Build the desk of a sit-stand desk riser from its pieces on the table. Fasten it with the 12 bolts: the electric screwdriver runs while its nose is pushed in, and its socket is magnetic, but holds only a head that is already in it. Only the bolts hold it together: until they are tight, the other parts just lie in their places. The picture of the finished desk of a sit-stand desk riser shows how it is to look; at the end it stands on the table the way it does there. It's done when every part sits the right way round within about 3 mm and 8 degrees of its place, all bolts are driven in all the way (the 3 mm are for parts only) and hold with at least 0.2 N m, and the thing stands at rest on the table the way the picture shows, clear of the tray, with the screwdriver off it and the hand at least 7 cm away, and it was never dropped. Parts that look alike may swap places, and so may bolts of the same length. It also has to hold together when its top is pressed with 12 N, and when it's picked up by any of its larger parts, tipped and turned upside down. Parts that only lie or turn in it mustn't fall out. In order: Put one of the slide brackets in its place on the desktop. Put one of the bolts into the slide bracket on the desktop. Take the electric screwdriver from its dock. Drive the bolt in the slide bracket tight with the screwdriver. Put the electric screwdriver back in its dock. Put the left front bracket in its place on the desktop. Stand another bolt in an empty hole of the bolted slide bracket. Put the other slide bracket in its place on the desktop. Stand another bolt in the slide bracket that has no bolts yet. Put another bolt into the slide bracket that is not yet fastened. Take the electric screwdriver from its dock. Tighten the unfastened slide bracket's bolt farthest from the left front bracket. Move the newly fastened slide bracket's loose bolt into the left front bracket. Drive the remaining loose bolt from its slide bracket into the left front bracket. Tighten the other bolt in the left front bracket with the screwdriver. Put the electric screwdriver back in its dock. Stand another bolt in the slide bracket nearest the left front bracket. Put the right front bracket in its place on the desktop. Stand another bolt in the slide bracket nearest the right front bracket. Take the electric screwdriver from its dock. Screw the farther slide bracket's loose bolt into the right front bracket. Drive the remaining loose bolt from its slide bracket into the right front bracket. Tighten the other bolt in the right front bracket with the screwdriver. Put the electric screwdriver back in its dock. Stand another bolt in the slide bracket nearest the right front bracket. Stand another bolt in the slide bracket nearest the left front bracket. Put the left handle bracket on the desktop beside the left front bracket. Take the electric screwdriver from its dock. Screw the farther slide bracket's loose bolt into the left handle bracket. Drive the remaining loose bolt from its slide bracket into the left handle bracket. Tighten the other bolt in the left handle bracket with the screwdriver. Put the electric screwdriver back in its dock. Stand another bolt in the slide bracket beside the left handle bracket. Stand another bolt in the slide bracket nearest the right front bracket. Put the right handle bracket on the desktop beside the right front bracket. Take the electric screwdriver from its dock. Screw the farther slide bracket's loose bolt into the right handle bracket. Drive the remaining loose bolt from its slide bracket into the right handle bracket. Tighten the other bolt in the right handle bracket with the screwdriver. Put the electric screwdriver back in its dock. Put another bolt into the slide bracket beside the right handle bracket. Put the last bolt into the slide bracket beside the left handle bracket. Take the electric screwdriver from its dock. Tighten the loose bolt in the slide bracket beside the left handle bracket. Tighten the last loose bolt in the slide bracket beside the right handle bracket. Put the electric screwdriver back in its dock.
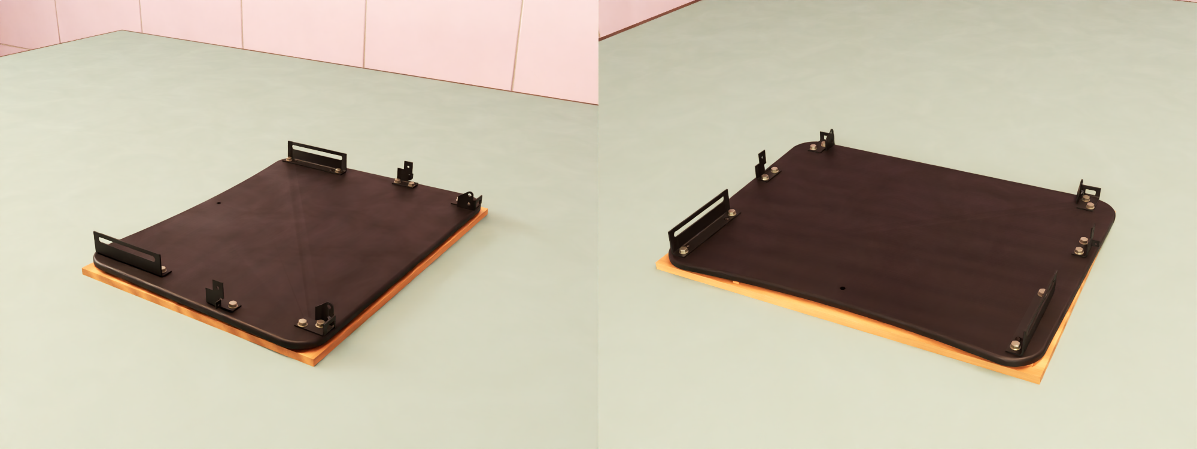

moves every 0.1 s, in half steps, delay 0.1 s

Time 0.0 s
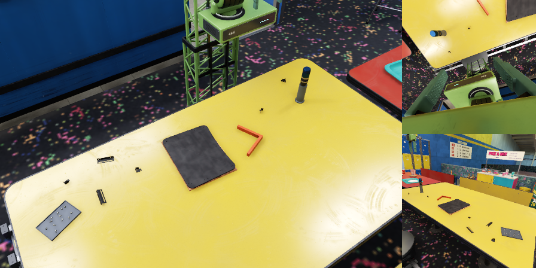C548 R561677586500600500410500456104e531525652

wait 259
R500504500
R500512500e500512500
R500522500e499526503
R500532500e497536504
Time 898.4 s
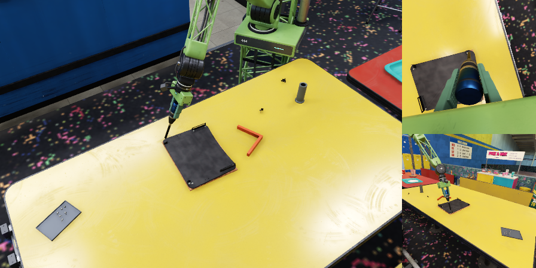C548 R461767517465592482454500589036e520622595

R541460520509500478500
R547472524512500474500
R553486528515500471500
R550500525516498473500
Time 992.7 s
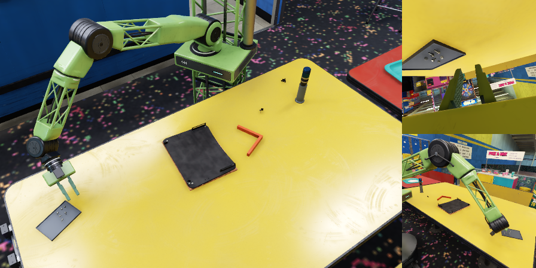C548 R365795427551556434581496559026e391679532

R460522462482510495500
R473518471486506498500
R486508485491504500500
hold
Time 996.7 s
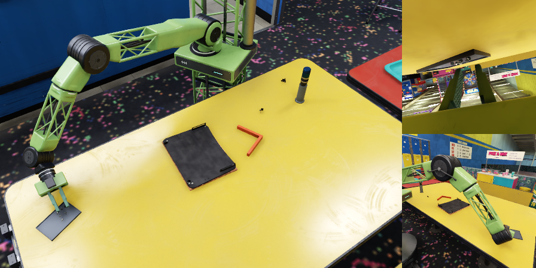C548 R357800419548546425584501554025e385694530

R502506495500506500500
R500506496500506500500
R500508496500506500500
R503508496500504500500
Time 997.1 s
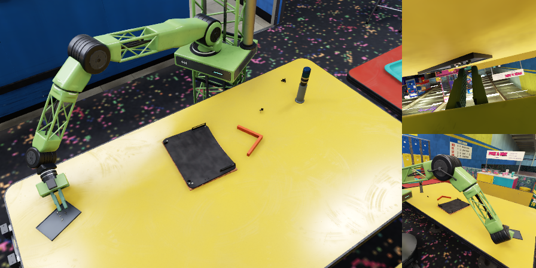C548 R357801418544546423587501550012e385694529

R505508496
R505508496
R503508496
R502504499
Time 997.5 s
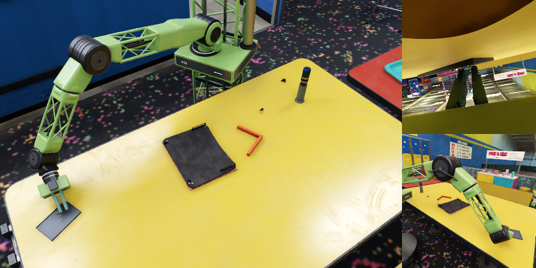C548 R358803418543546422588501548012e386695529

R502502499
R503502496
hold
R502502499
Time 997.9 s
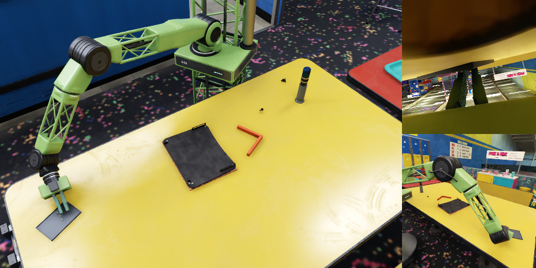C548 R358804417543546422588501548012e386695528

R502504499
hold
R501506497
hold
R500500500
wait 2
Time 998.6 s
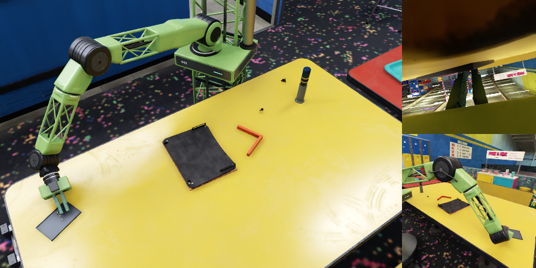C548 R358804417543545422587501548012e386695528

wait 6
R500500500500500500488
hold
hold
hold
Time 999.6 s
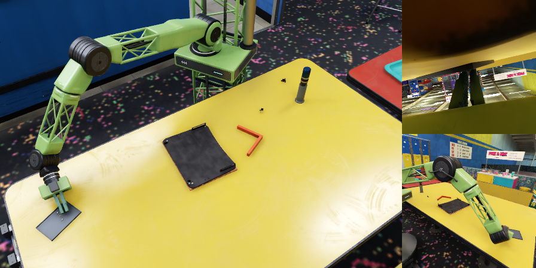C548 R358804417543546422587501548006e386695528

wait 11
R500498500
R500488500
R500472500
R501456502
